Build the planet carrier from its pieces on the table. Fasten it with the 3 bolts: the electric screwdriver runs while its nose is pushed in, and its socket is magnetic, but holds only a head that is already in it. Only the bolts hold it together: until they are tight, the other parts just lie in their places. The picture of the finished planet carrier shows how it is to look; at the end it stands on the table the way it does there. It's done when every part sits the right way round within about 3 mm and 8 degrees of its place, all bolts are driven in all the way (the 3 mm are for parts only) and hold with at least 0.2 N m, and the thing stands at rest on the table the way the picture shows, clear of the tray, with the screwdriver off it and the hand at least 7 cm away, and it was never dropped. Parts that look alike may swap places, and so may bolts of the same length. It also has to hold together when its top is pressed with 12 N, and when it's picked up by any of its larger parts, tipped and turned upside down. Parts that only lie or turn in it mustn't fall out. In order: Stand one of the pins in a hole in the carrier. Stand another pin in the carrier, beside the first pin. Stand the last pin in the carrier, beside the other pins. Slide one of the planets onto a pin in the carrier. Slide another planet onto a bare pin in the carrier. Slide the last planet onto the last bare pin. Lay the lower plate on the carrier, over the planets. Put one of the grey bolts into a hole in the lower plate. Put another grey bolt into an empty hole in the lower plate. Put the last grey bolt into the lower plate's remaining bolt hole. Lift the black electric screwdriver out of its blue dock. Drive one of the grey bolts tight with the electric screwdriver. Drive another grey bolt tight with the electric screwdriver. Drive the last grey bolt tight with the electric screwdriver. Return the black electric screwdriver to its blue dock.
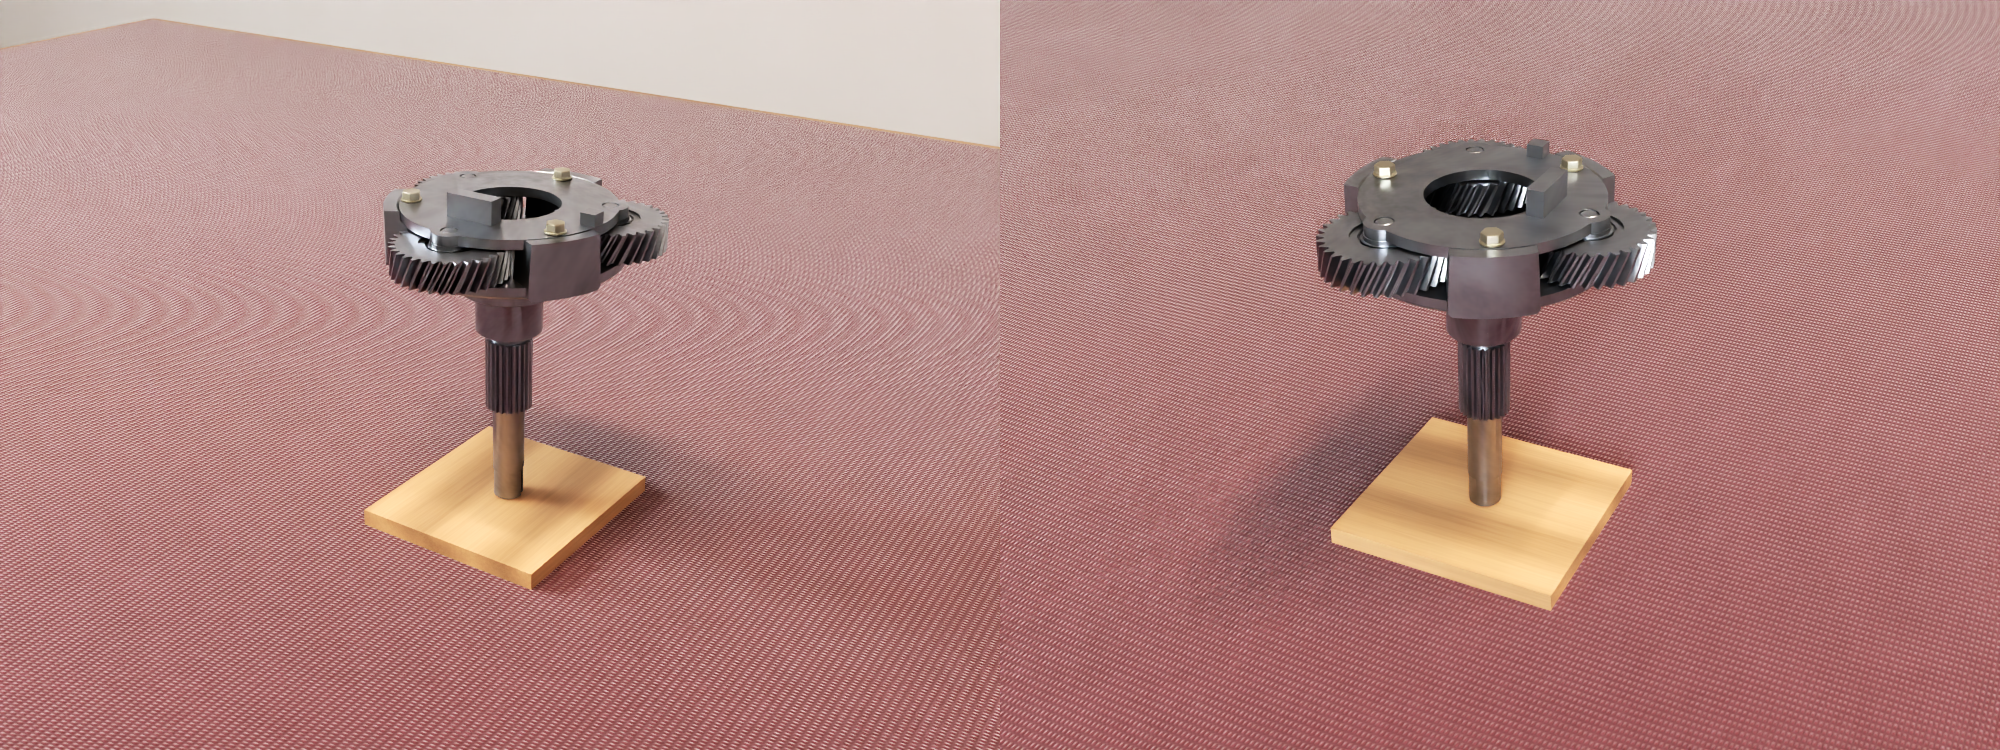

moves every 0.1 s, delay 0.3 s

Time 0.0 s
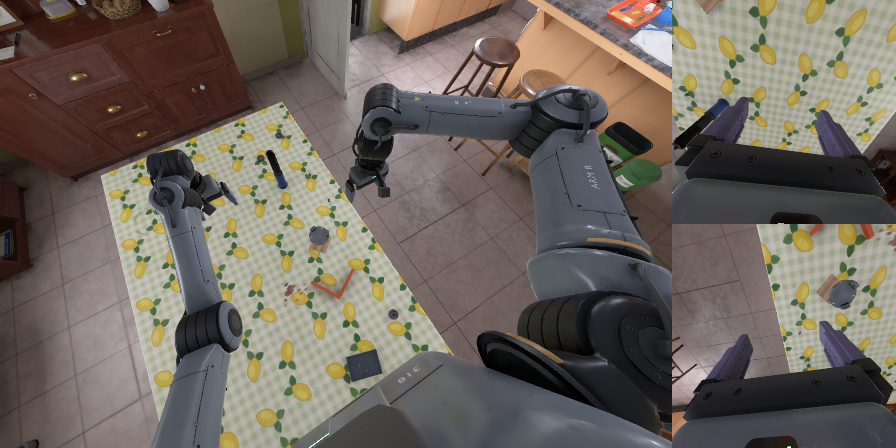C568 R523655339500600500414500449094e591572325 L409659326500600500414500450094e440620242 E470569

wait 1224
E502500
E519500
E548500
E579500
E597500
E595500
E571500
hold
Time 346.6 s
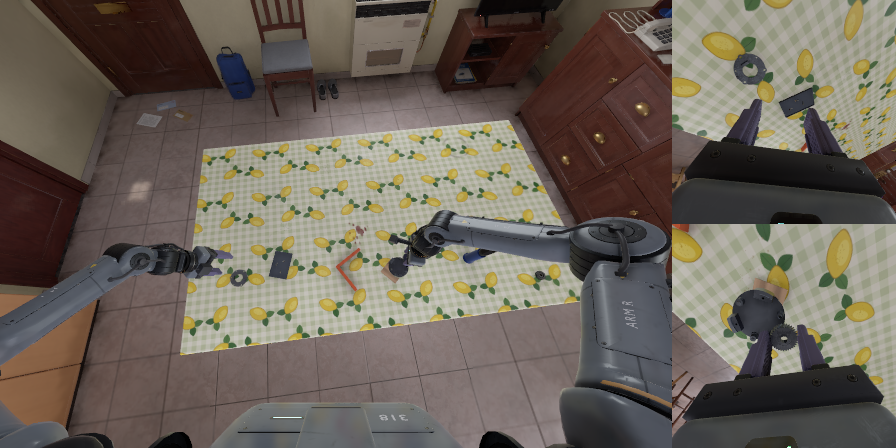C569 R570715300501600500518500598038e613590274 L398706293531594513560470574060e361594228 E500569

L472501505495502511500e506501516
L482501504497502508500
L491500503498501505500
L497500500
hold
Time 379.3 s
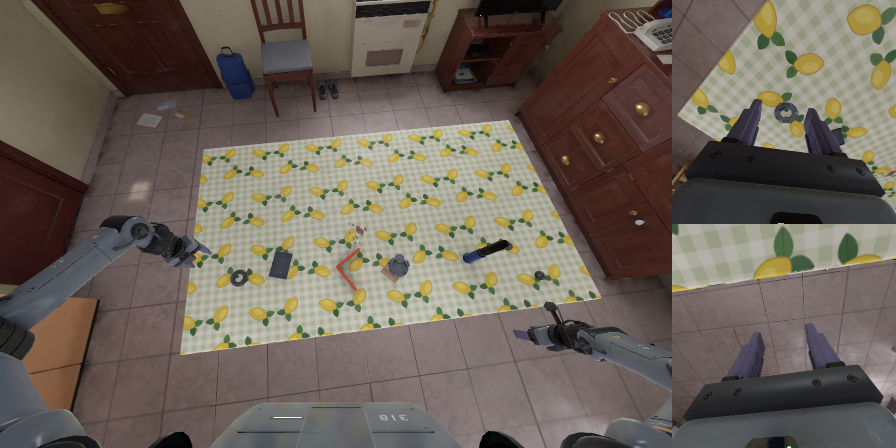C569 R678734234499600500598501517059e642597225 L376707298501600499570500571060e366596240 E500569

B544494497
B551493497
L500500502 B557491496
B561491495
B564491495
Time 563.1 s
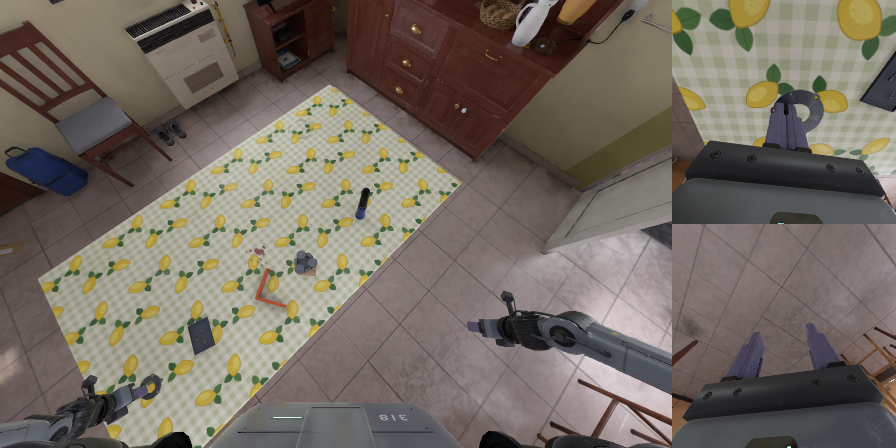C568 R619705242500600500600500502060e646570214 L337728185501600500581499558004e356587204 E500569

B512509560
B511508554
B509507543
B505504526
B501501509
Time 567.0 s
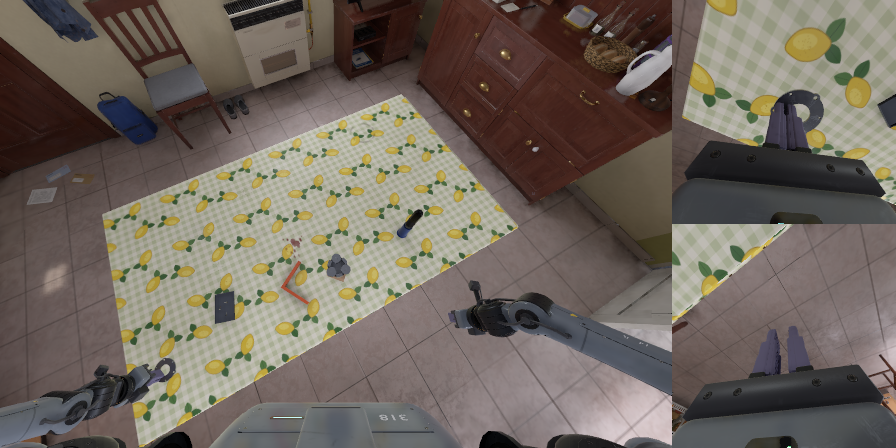C568 R599704251500600500599500514015e646583219 L352724204501600500562499578004e356578211 E500569

R452501518500493499500 L530493529500482500500
R451501518500493499500 L530493530500482500500
R450501518499492500500e465532535 L529493530500482499500
R451500518499492500500 L530493529500482499500
R451500519500492500500e462515543 L530493529500481500500
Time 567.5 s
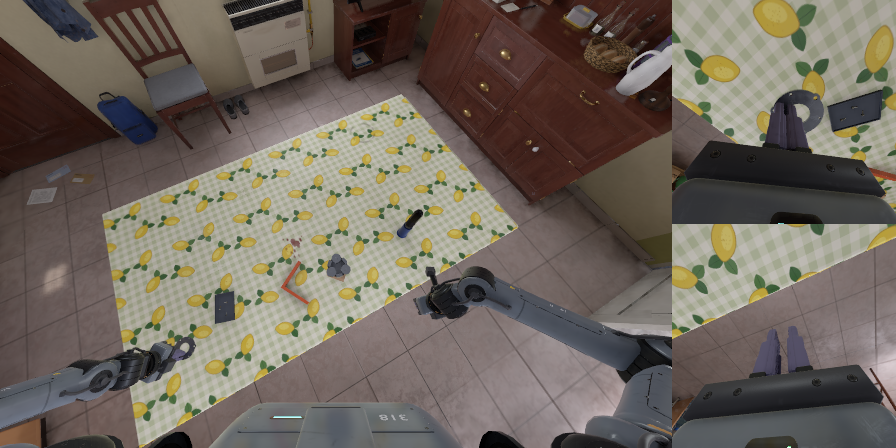C568 R572704262500600500596500528015e634605232 L369719220501600501530499595004e356575212 E500569

R451500518500492500500e460504550 L530493529500481500500
R453499519500492500500e458497551 L530493530501482500500
R451500518500492500500e455492549 L530493530500482500500
R451500518500492500500e451488546 L529493529500481499500
R451500519500492500500e450487539 L529492530500481499500
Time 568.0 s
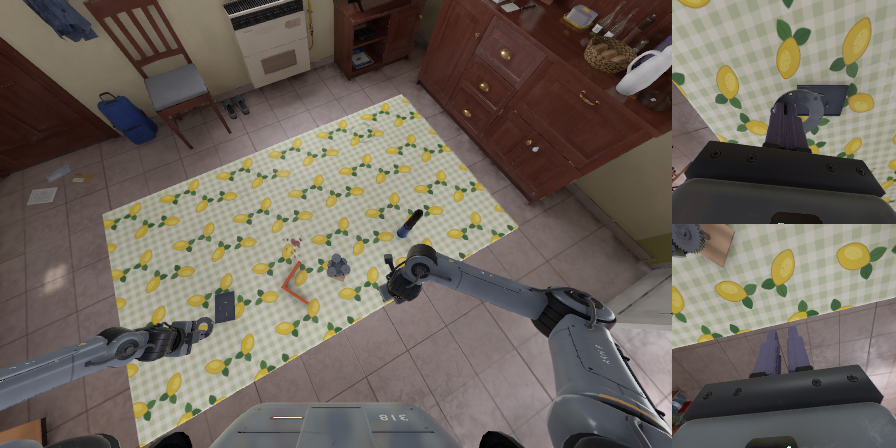C568 R544704272500600500590500543015e613617255 L385716237501600501495499600004e356578215 E500569

R452500518500492500500 L529493529500482500500
R452501517500492500500 L530493529500482500500
R453502516500493500500 L530493530500481500500
R458504516500494500500 L529493531500481500500
R470509512500495501500 L529493530500482500500e513517525
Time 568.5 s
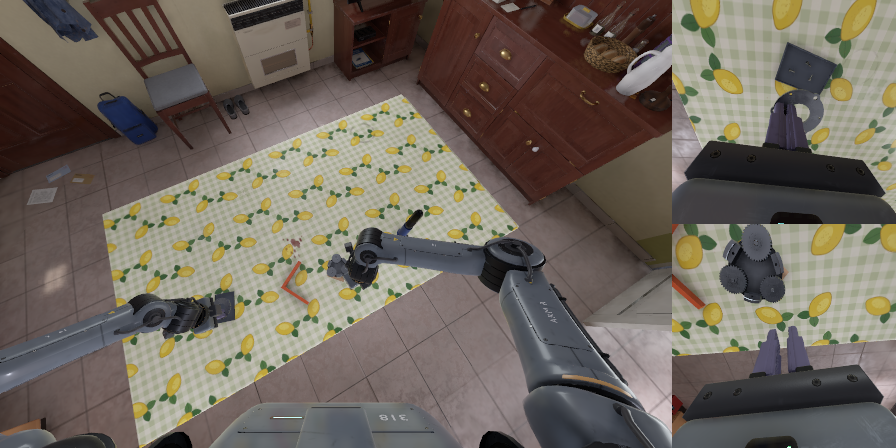C568 R515705283501600500582500558015e581612278 L403711255500600502457499590004e360588224 E500569

R481513507500497501500 L530493529500482500500
R492512503 L531493530500481499500
R498509501 L530493530500481500500
L530493530500482500500
R500501500 L529493529500482500500
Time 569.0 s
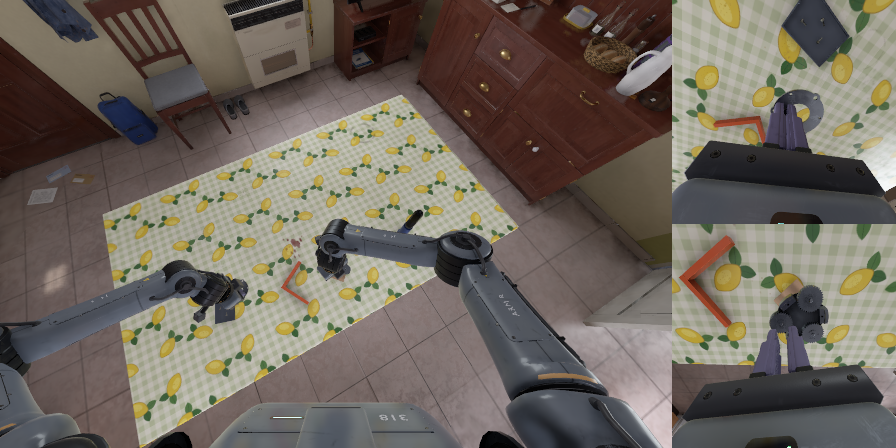C568 R498709290500600499576500565015e565613280 L418708270500600501431499572004e365596235 E500569

L526493526501483500500
L522494522501485500500
L516496516500490500500
L510497509500494500500
L504499504
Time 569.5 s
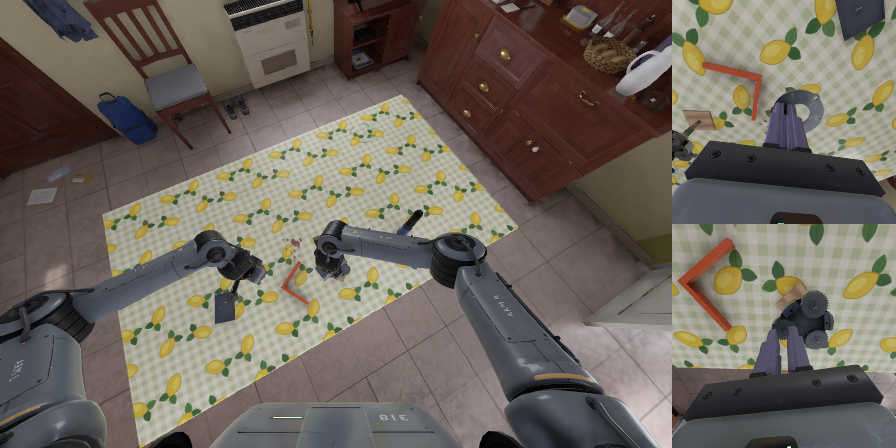C568 R497711290500600500576500565015e564614279 L435704287499600502409499541004e378607250 E500569

L500500501
hold
hold
hold
hold
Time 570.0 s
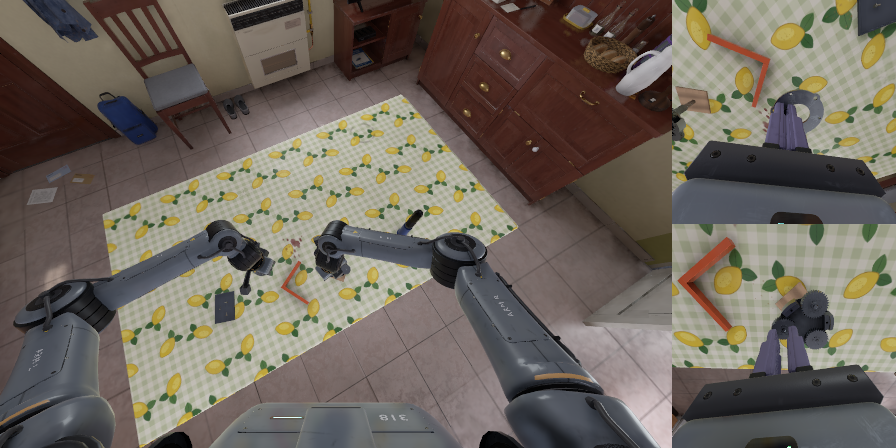C568 R497711290500600500576500565015e564614279 L439703291499600502406499534004e381608253 E500569

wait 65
R500501500
R500504499
R500508499
R500510499
R499509499
R499506500
R499503500
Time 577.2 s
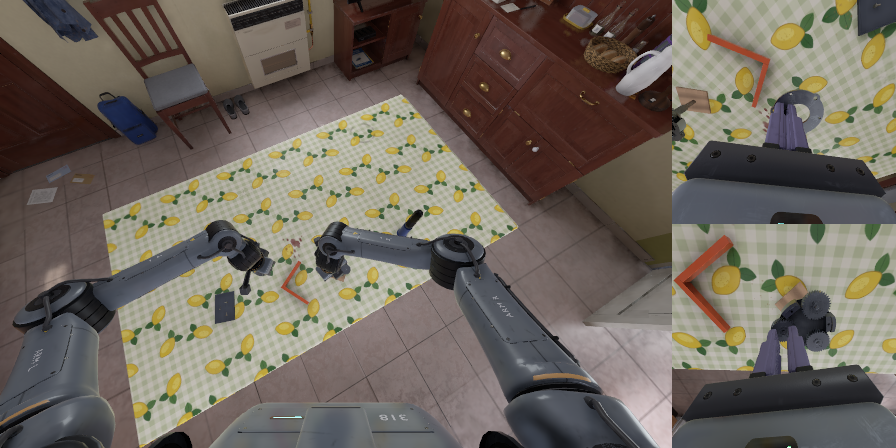C568 R497714289500600500576500565015e564615279 L439703291499600502406499534004e381608252 E500569

R500502500
R500502500
R500503500
hold
hold
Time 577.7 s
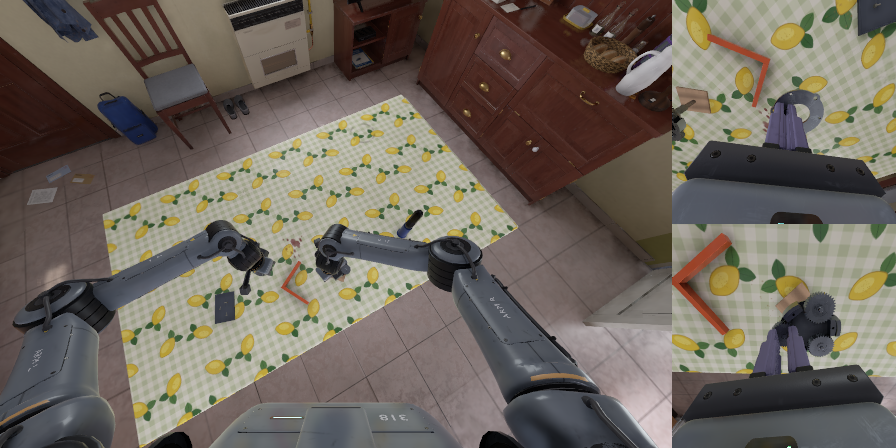C568 R497716289500600500576500565015e563616278 L439703291499600502406499534004e381608252 E500569

R500504500
hold
hold
hold
hold
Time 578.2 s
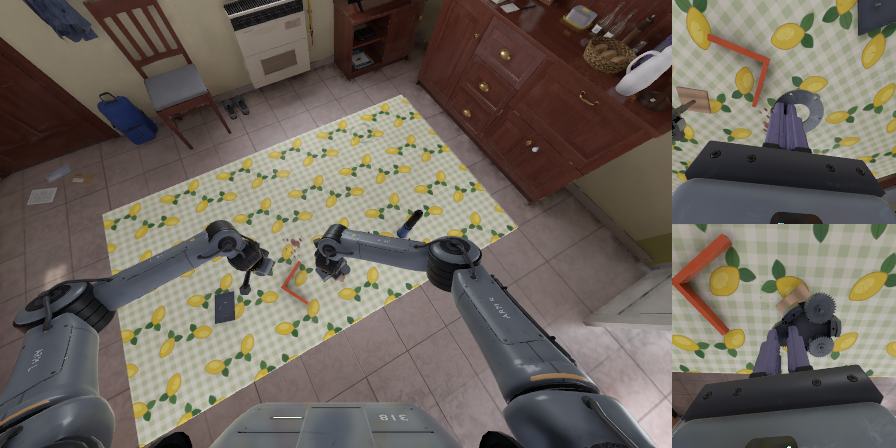C568 R497716289500600500576500565015e563616278 L439703291499600502406499534004e381608252 E500569

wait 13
R501503500
R501502500
R501497500
R501492500
R500487500
R500485500
R500488500
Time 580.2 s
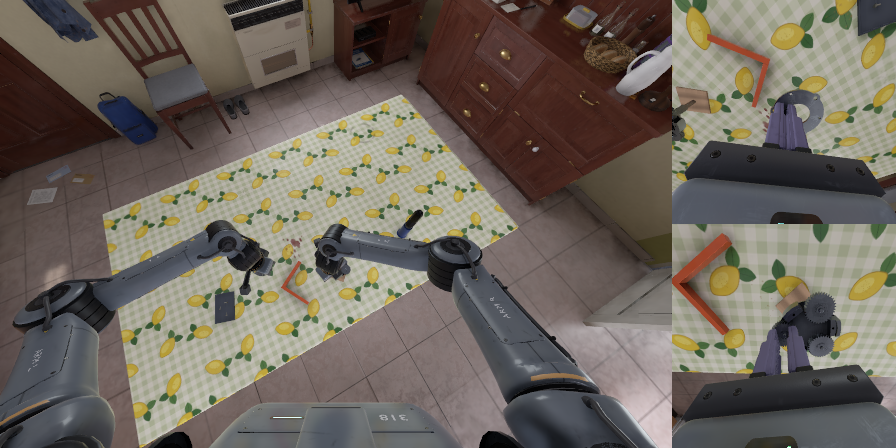C568 R497715289500600500576500565015e563616278 L439703291499600502406499534004e381608252 E500569

R500493500
R500496500
hold
hold
hold
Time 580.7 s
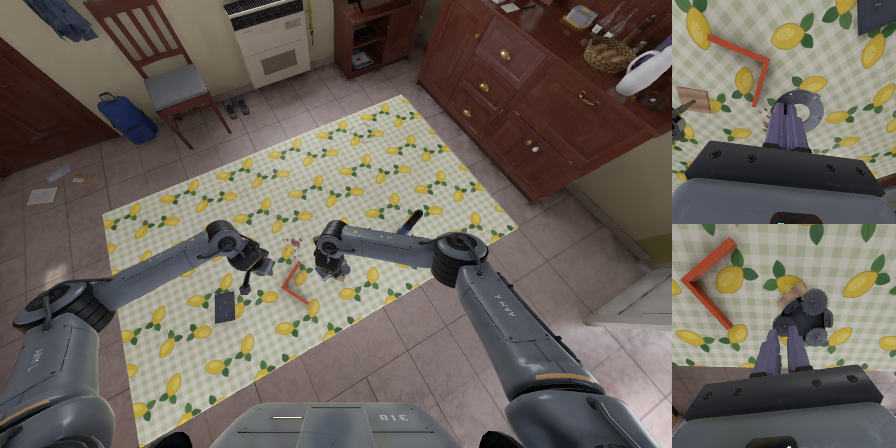C568 R497709289500600500576500565015e565614280 L439703291499600502406499534004e381608252 E500569

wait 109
R500500500500499500530
R500501500
R500502500501500500500
R500503500501500501500
R500503501501500502500
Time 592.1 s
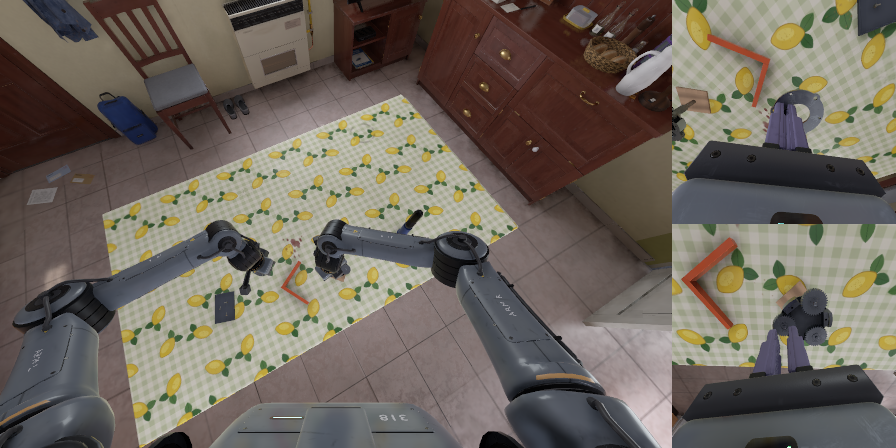C568 R497709289500600500576500565015e565613280 L439703291499600502406499534004e381608252 E500569

R500504501
R499504500501500501500
R499504500501500502500
R500503500
R501504500501500501500
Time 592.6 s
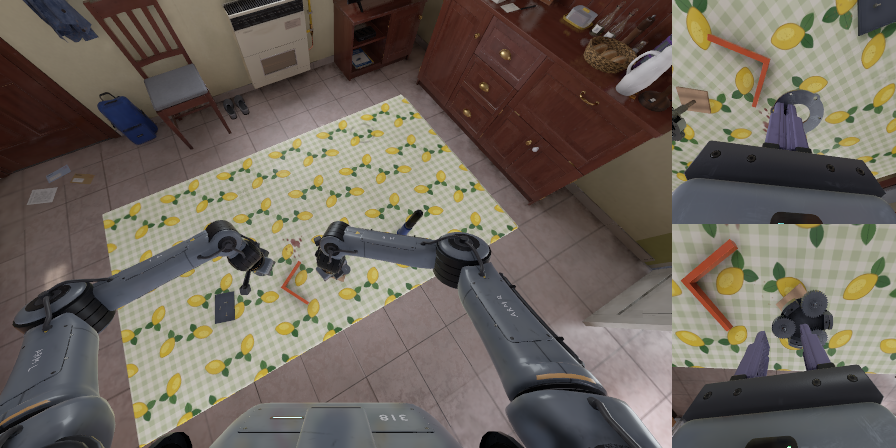C568 R497710290498600501576501565045e566614279 L439703291499600502406499534004e381608252 E500569

R499505500501500502500
R500506500
R500507501
R500509500
R500509500
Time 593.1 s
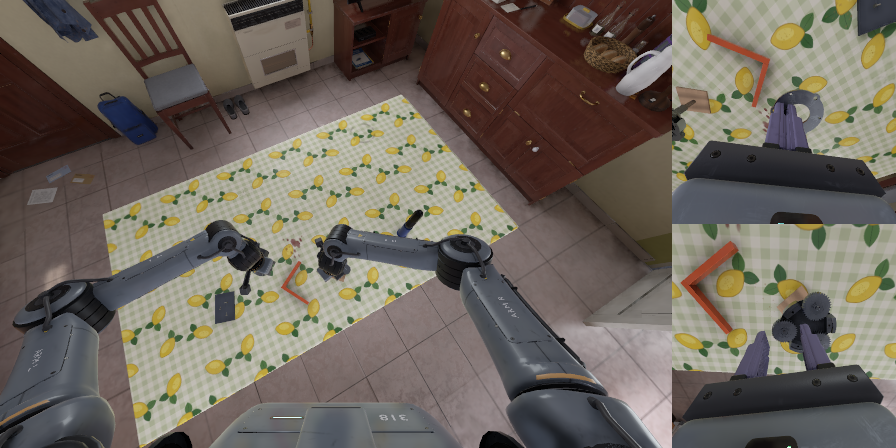C568 R497713290495600503576502565045e568615278 L439703291499600502406499534004e381608252 E500569

R500507500
R500505500
hold
hold
R500500500500500500460
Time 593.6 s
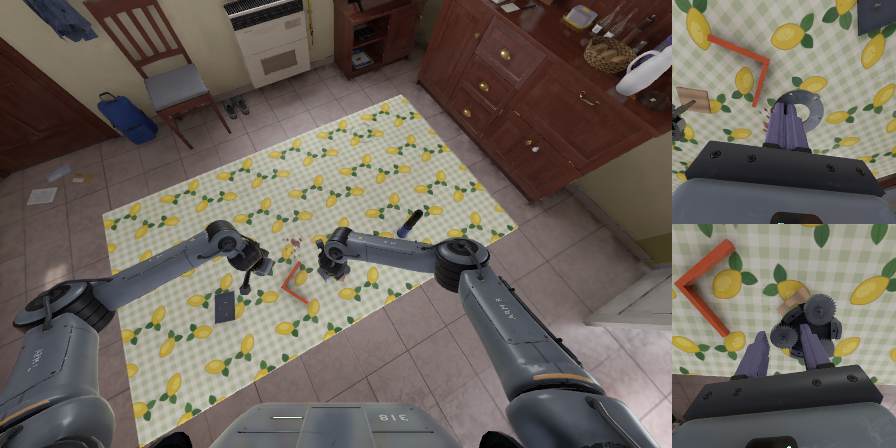C568 R497717290495600503576502565045e567617277 L439703291499600502406499534004e381608252 E500569

R500500500500500500460
R500500500500500500460
hold
R500500500500500500460
R500500500500500500490
R500500500500500500490
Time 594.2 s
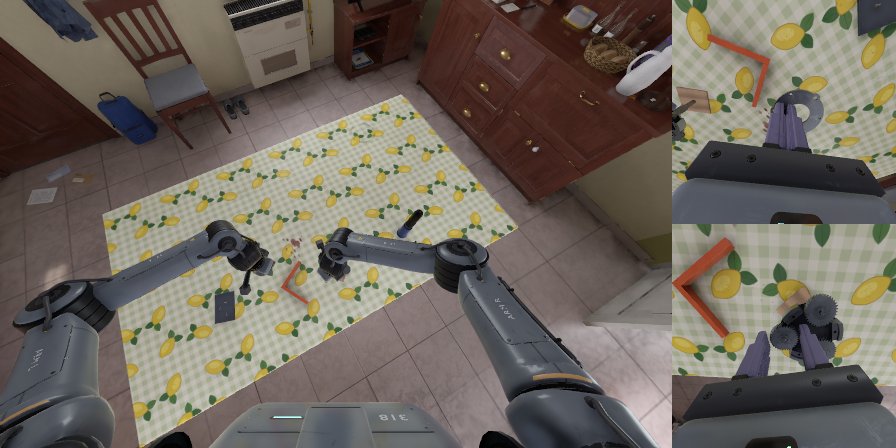C568 R497718290495600503576502565038e567617277 L439703291499600502406499534004e381608252 E500569

R500500500500500500490
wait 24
R500500500499500498500
R500499499498500496500
R500499499498500496500
R500499500499500497500
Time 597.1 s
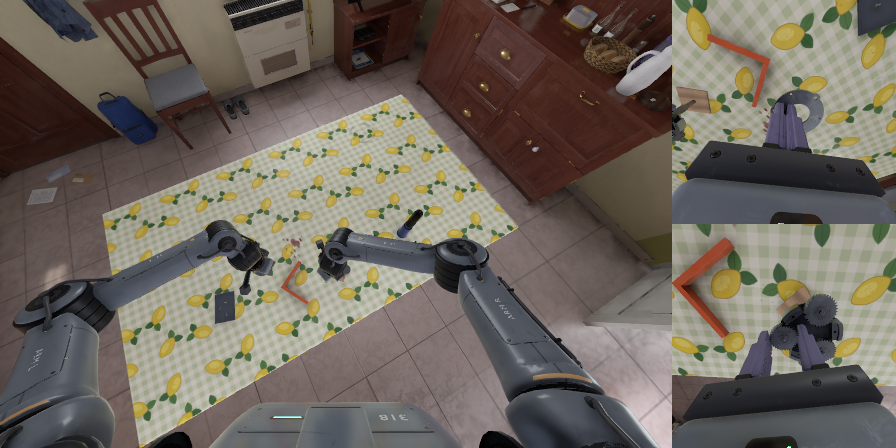C568 R497718290495600503576502565037e567617277 L439703291499600502406499534004e381608252 E500569

hold
hold
hold
hold
hold
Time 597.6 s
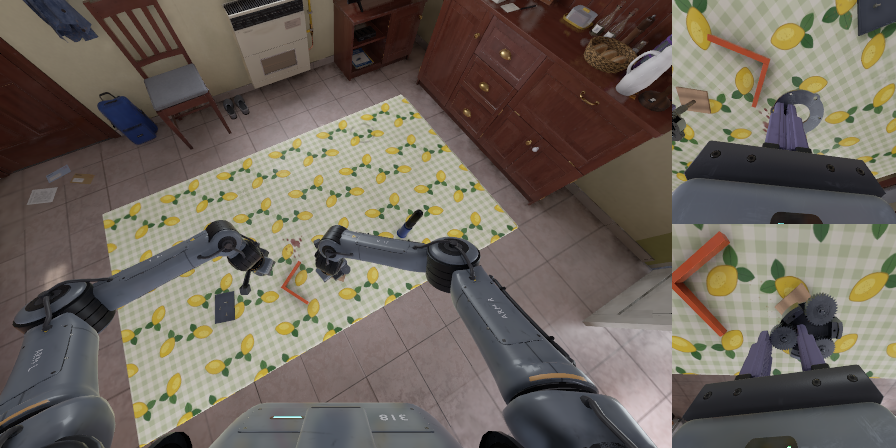C568 R497717289501600500576499565037e562616278 L439703291499600502406499534004e381608252 E500569

hold
hold
hold
hold
hold
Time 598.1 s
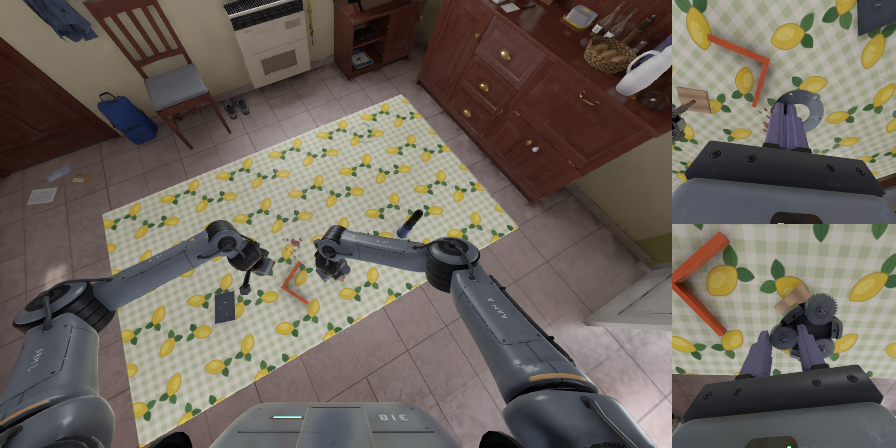C568 R497717289501600500576499565037e562616278 L439703291499600502406499534004e381608252 E500569

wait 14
R500500500
R500500500500499500500
R500501500500498500500
hold
R500500500500502500500
R500499500500504500500
R500500500500503500500
R500500500500499500500
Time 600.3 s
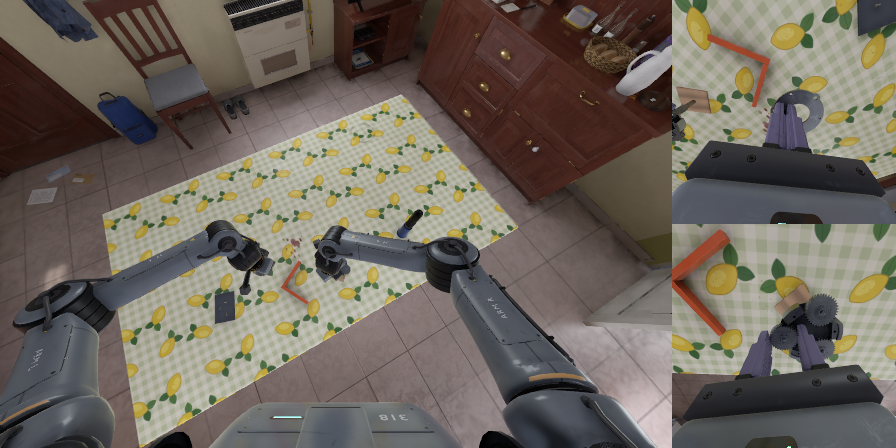C568 R497718289501600500575499566037e562616278 L439703291499600502406499534004e381608252 E500569

R500500499500496500500
hold
R500500500500501500500
R500500500500504500500
R500500500500504500500
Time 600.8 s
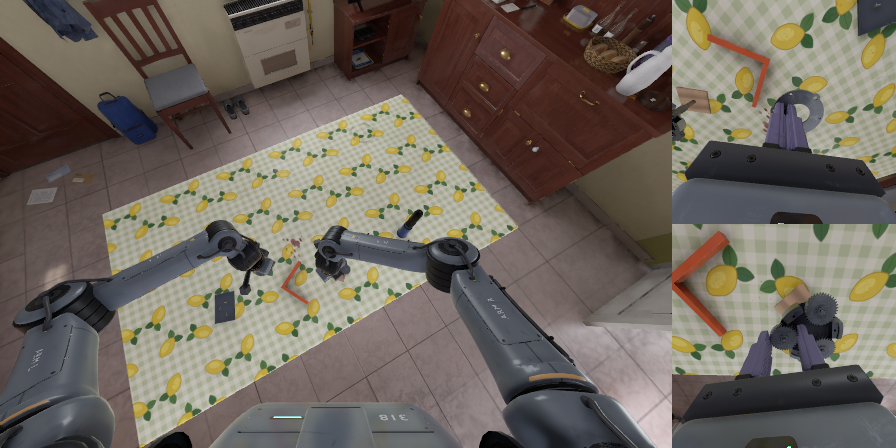C568 R497718289501600500575499566037e562616278 L439703291499600502406499534004e381608252 E500569

R500500500500500500500
R500500501500498500500
R500501501500498500500
R500501500
hold
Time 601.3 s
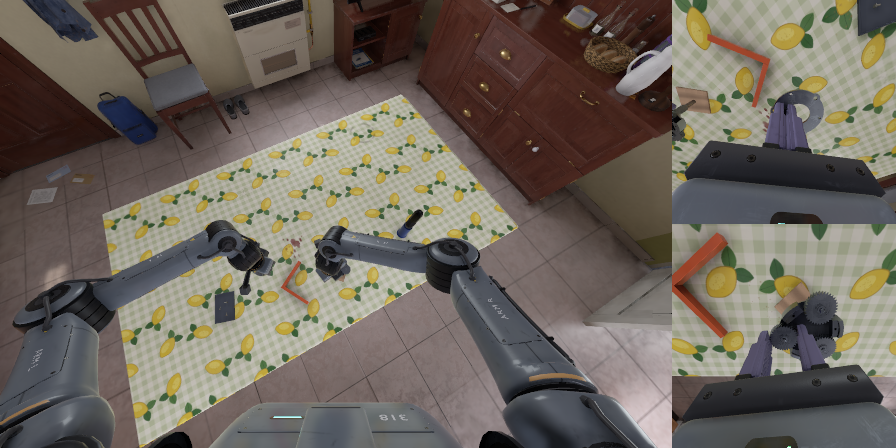C568 R497718289501600500577499564037e562617277 L439703291499600502406499534004e381608252 E500569

hold
R500501500
hold
hold
hold
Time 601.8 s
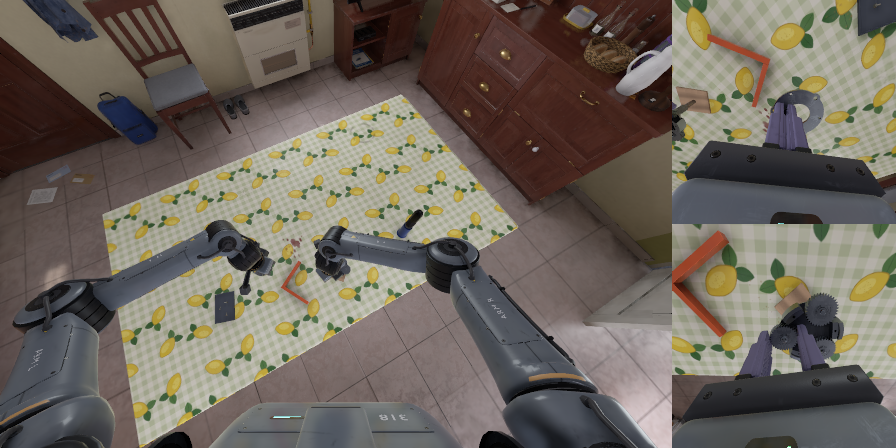C568 R497718289501600500576499565037e562617277 L439703291499600502406499534004e381608252 E500569

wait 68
R500501500500500500514
R500501500500500500505
hold
hold
hold
hold
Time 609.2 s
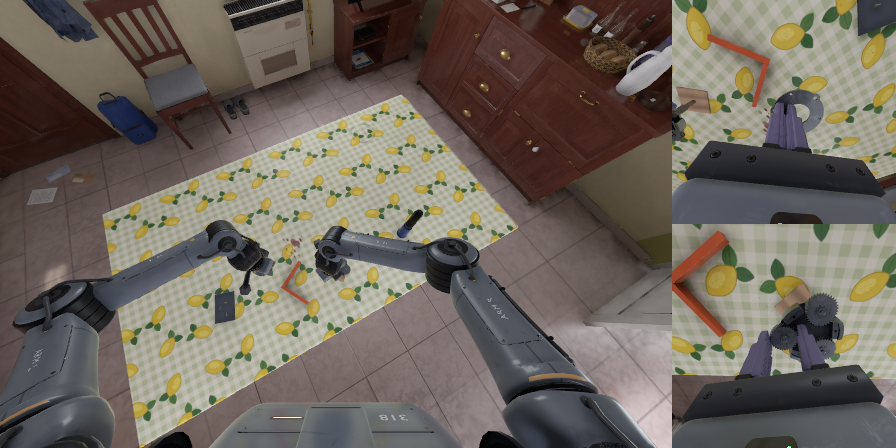C568 R497718289501600500576499565038e562617277 L439703291499600502406499534004e381608252 E500569

hold
hold
hold
hold
hold
hold
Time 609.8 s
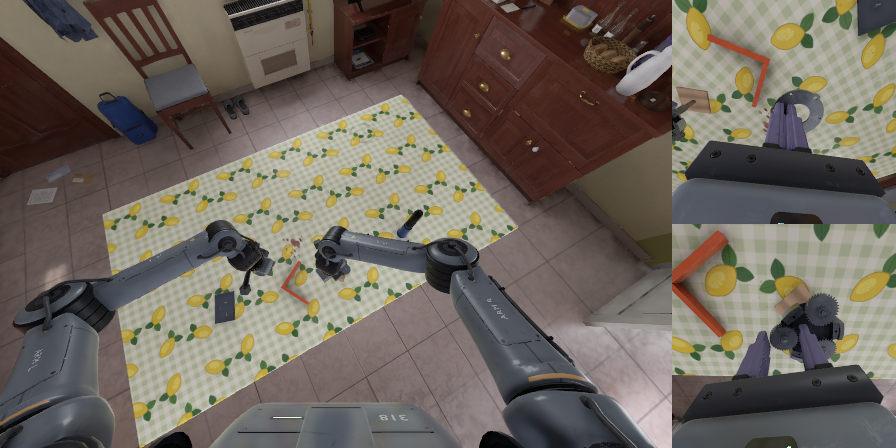C568 R497718289501600500576499565042e562617277 L439703291499600502406499534004e381608252 E500569

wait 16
R500498500
R500495500
R501490500
R501483500
R505479501500501500500
R514480502500502500500
R525485502499504500500
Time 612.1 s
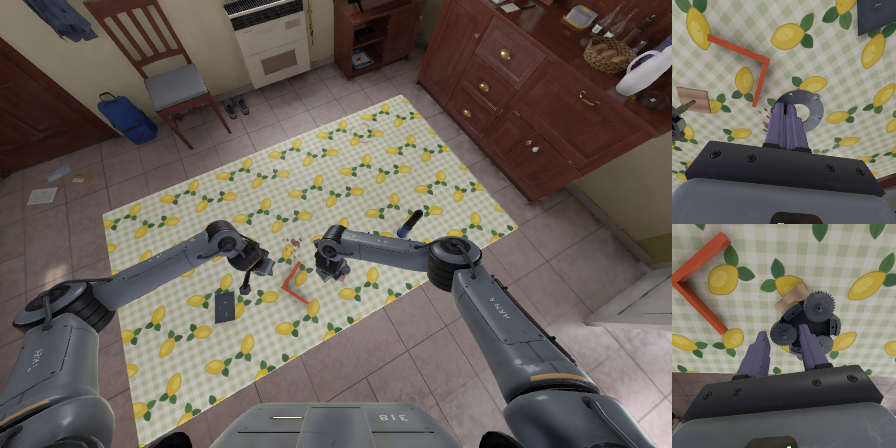C568 R497714289501600500576499565042e564615279 L439703291499600502406499534004e381608252 E500569

R536492503499506500500 L501500500
R544496504500507500500
R549498504500507500500
R550498504500508500500
R550499504500508500500
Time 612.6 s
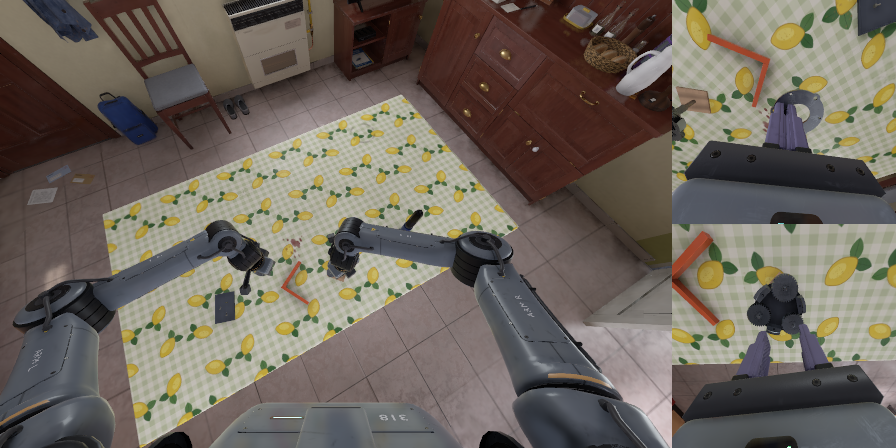C568 R510707291500600500581500559042e575612280 L439703291499600502406499534004e381608252 E500569

R550499504500508500500
R551499504500508500500
R551499505500508500500
R551499504500508500500
R551499504500508500500
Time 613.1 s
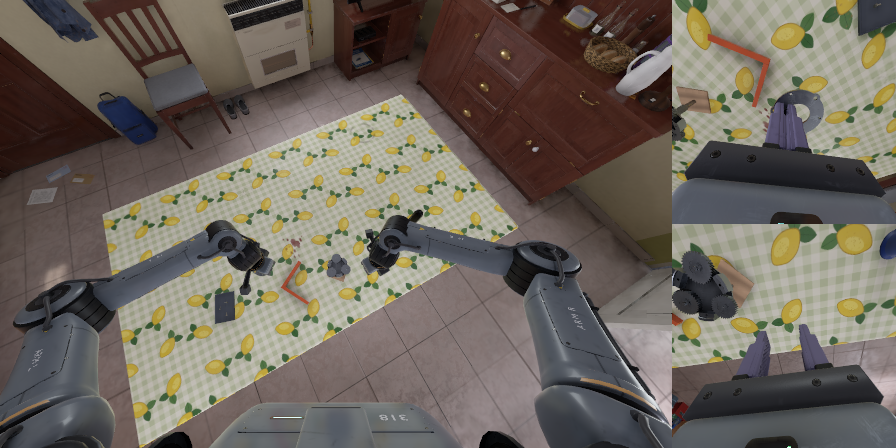C568 R541706293500600501589500545042e605607271 L439703291499600502406499534004e381608252 E500569

R551499504500508500500
R551498505500508500500
R551499505500508500500
R551500505500508500500
R550499505500508500500
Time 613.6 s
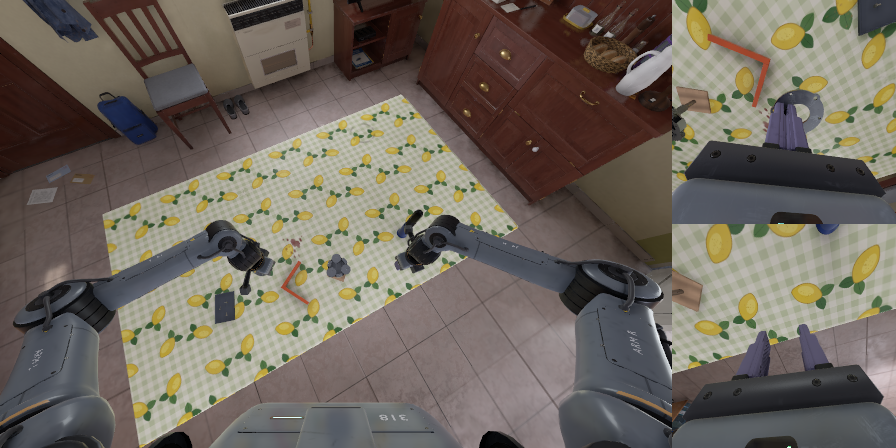C568 R567705295500600500595500532042e620601262 L439703291499600502406499534004e381608252 E500569

R550498505500508500500e517485485
R551499505500507500500 Le500498503
R551499504500508500500
R550499504500508500500
R548500504500507500500
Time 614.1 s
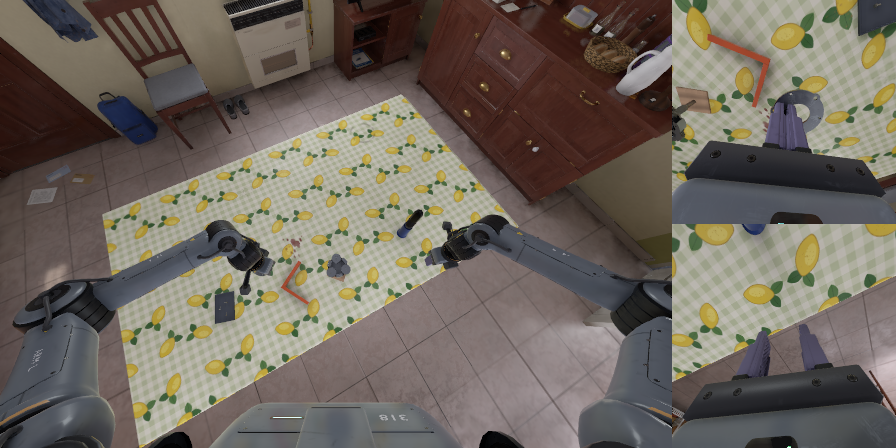C568 R595704298500600500599500517042e632593252 L439703291499600502406499534004e381608252 E500569

R544499504500507500500
R536498503500506500500
R525499502500504500500
R514500501
R505500500501501500500
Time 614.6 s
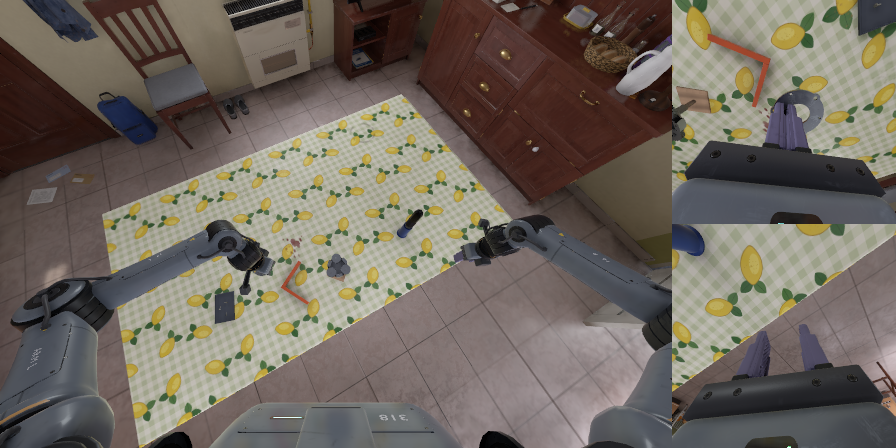C568 R623704301500600500600500502042e637588245 L439703291499600502406499534004e380607253 E500569

R501500500
hold
hold
hold
hold
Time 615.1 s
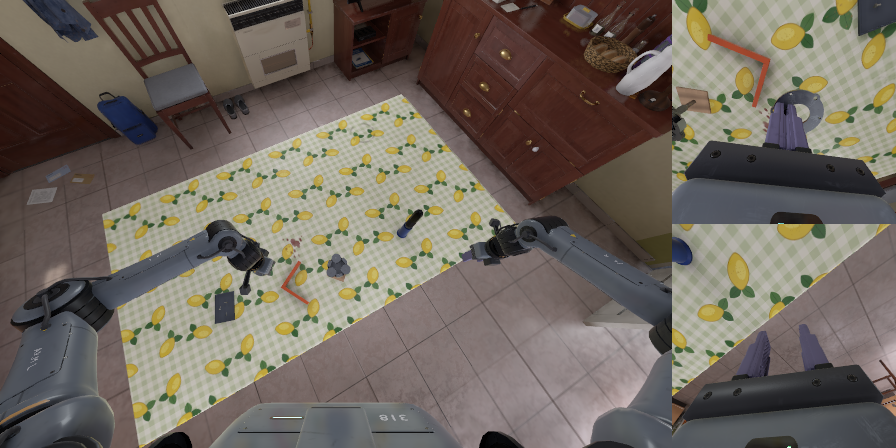C568 R627704301500600501600500500042e638588244 L439703291499600502406499534004e381607253 E500569

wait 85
L502500500
L508500500
L517500500
L529499501
L538499501
L545500502e532507526
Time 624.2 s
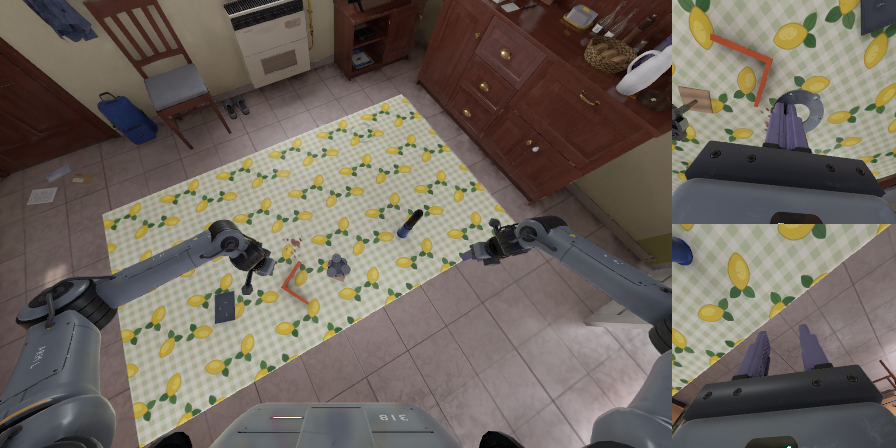C568 R626704301500600501600500500042e638588244 L441703291499600502406499534004e381608254 E500569

L549500502e537501532
L550500503e540496534
L550500502e542494532
L550499502e544496527
L550499501e546496523
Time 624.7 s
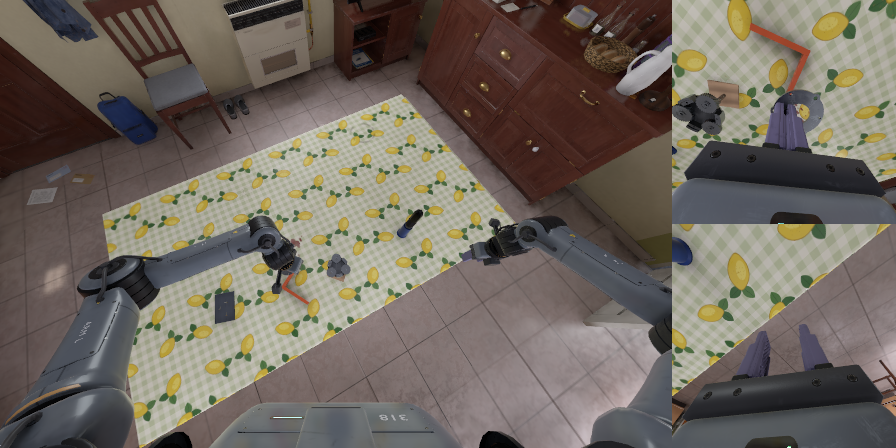C568 R626704301500600501600500500042e638588244 L467703292499600502406498534004e401611269 E500569

L549499501
L547500502
L544503501
L538506501
L527510501e528502500
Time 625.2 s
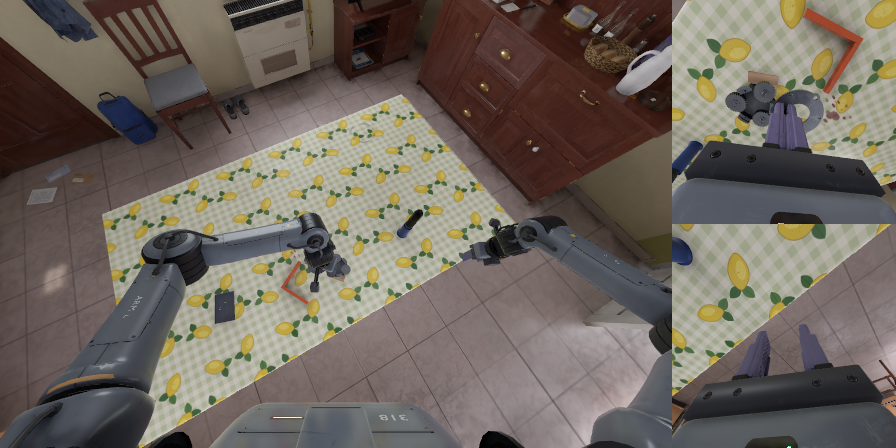C568 R626703301500600501600500500042e638587244 L494703293499600502406498534004e426611280 E500569

L516513500
L507511500
L501507499
hold
L499500501
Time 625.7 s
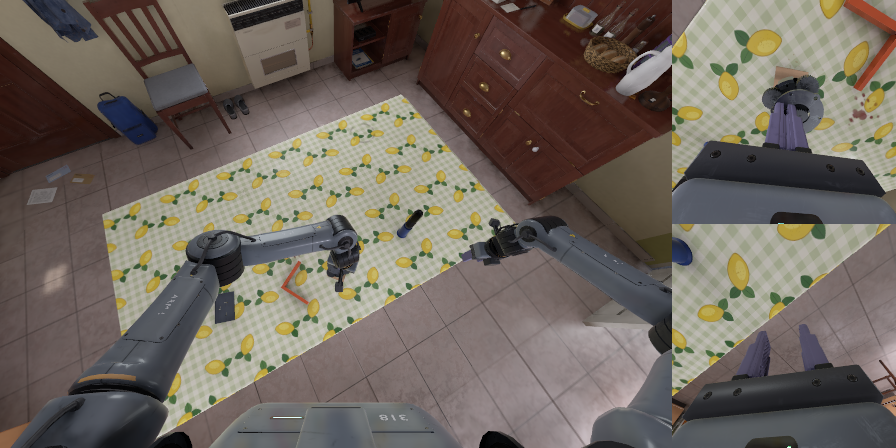C568 R626704301500600501600500500042e638588244 L507708293499600502406498534004e440613280 E500569

hold
hold
hold
hold
L500500500
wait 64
L500501500
L501503500
L501506500499500501500
L501508500499500502500
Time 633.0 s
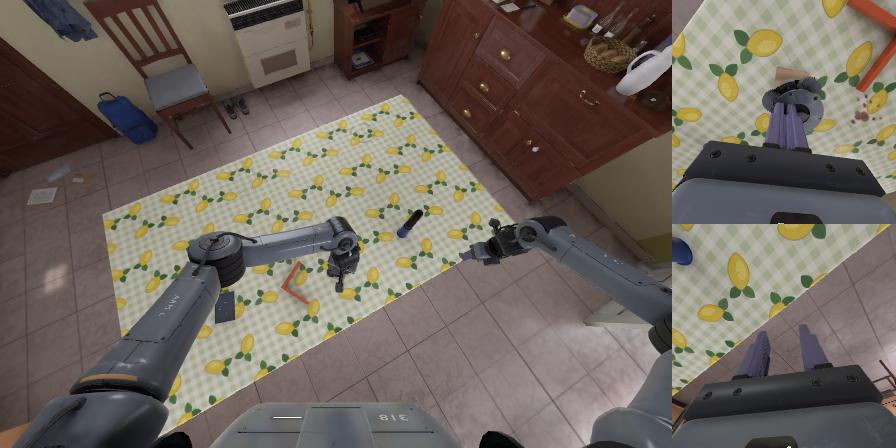C568 R626704301500600501600500500042e638588244 L507709293499600502406498534004e440613279 E500569

L501507500500500502500
L501505500
L500503500
hold
L500500500
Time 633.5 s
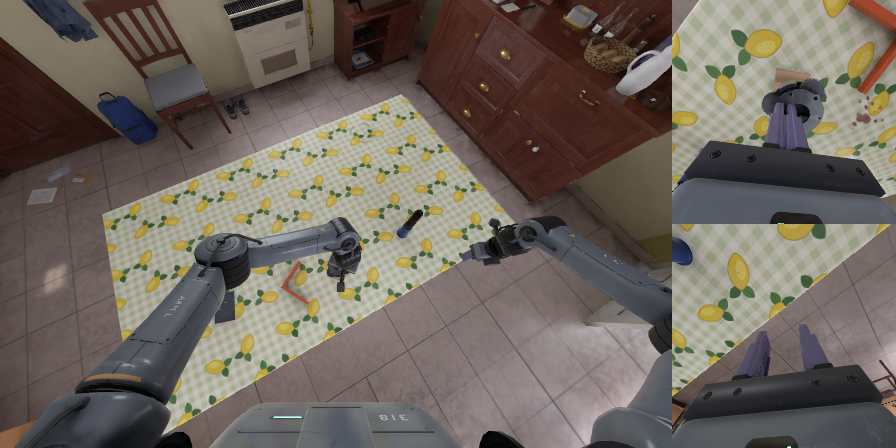C568 R627704301500600501600500500042e638588244 L508712293497600501406497534004e444614279 E500569

hold
L500500500500500501500
hold
hold
hold
hold
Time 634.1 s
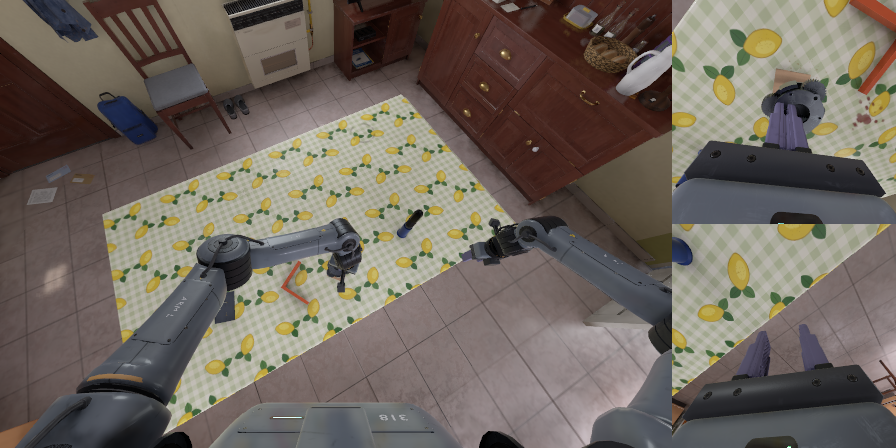C568 R626704301500600501600500500042e638588244 L508713293496600501406496534004e444615278 E500569

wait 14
L500502501
hold
L500501500500499500500
L500500500
L499500500500500500500
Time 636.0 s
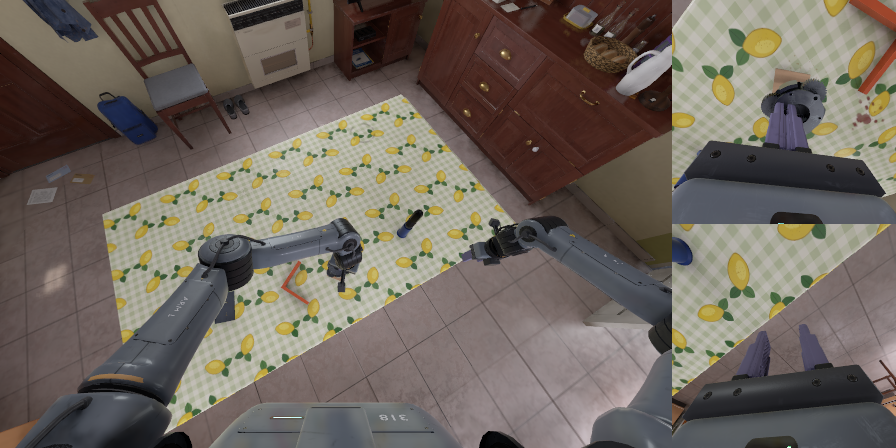C568 R626704301500600501600500500042e638588244 L508714293496600501406496534004e445615278 E500569

L499500500500501500500
hold
hold
L499500499500499500500
hold
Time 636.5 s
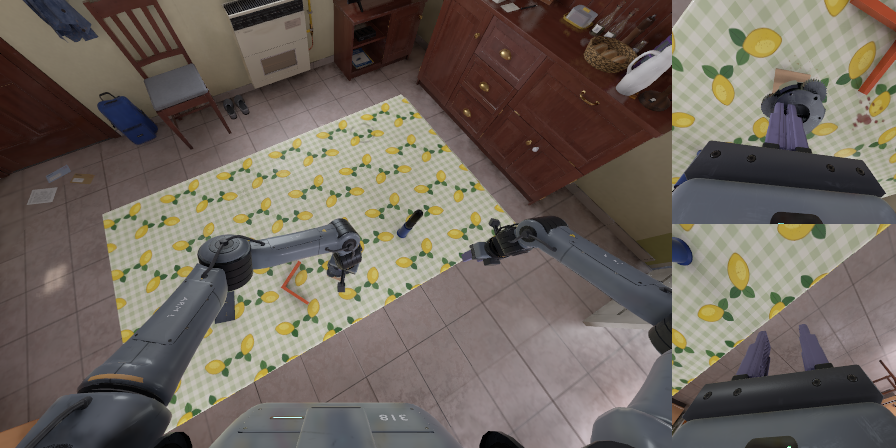C568 R626704301500600501600500500042e638588244 L508714293496600501406496534004e444615278 E500569

L500500499500500500500
L501500500500501500500
L501501500
hold
hold
